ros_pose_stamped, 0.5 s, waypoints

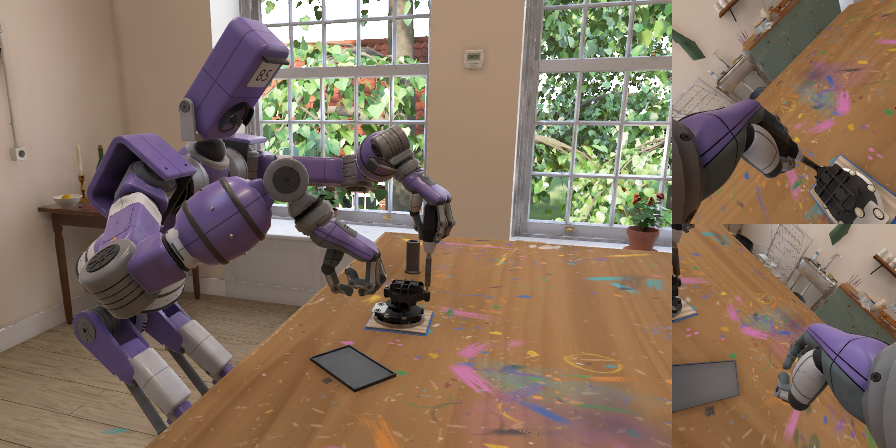R 561 -288 943, 1 1 -100, 96 26 1, 0, tips 18 36 107, 18 58 108, 6 43 74, -10 40 66. L 615 72 966, 3 2 -100, -97 26 -2, 21, tips 15 -29 124, 24 -66 125, 6 -63 125, -10 -43 56. Base. Camera 816 -1068 1256, -34 91 -22, 94 34 -1
right_pose: {position: {x: 0.5610, y: -0.2882, z: 0.9433}, orientation: {x: 0.606, y: 0.795, z: 0.004, w: 0.001}}
right_gripper: {position: 0.0000}
right_thumb: {thumb_x: 0.0180, thumb_y: 0.0362, thumb_z: 0.1069}
right_index: {index_x: 0.0182, index_y: 0.0585, index_z: 0.1084}
right_middle: {middle_x: 0.0061, middle_y: 0.0434, middle_z: 0.0739}
right_ring: {ring_x: -0.0100, ring_y: 0.0401, ring_z: 0.0661}
left_pose: {position: {x: 0.6155, y: 0.0724, z: 0.9660}, orientation: {x: -0.608, y: 0.794, z: -0.002, w: 0.017}}
left_gripper: {position: 0.0205}
left_thumb: {thumb_x: 0.0145, thumb_y: -0.0291, thumb_z: 0.1239}
left_index: {index_x: 0.0239, index_y: -0.0664, index_z: 0.1250}
left_middle: {middle_x: 0.0058, middle_y: -0.0629, middle_z: 0.1248}
left_ring: {ring_x: -0.0103, ring_y: -0.0432, ring_z: 0.0558}
base: {forward: 0.0000, left: 0.0000, turn_left: 0.000}

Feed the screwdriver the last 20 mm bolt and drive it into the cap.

right_pose: {position: {x: 0.5609, y: -0.2882, z: 0.9434}, orientation: {x: 0.606, y: 0.795, z: 0.004, w: 0.001}}
right_thumb: {thumb_x: 0.0179, thumb_y: 0.0362, thumb_z: 0.1069}
right_index: {index_x: 0.0179, index_y: 0.0581, index_z: 0.1082}
right_middle: {middle_x: 0.0065, middle_y: 0.0433, middle_z: 0.0746}
right_ring: {ring_x: -0.0100, ring_y: 0.0402, ring_z: 0.0655}
left_pose: {position: {x: 0.6128, y: 0.0713, z: 0.9668}, orientation: {x: -0.608, y: 0.793, z: -0.004, w: 0.027}}
left_gripper: {position: 0.0056}
left_thumb: {thumb_x: 0.0190, thumb_y: -0.0593, thumb_z: 0.1119}
left_index: {index_x: 0.0211, index_y: -0.0476, index_z: 0.1181}
left_middle: {middle_x: 0.0063, middle_y: -0.0533, middle_z: 0.1208}
left_ring: {ring_x: -0.0103, ring_y: -0.0433, ring_z: 0.0558}
base: {forward: -0.0001, left: -0.0001, turn_left: 0.000}
